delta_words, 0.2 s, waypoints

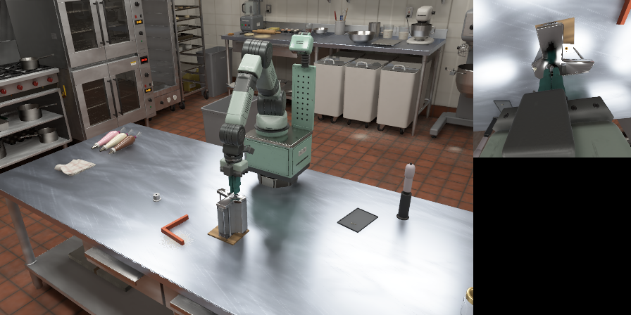R -36 757 1317, 0 100 0, -82 0 57, 6. Camera 947, -2 43 90, 100 4 0

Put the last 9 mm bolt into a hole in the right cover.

R left 1 up 5 away 2 ccw 8 close 6
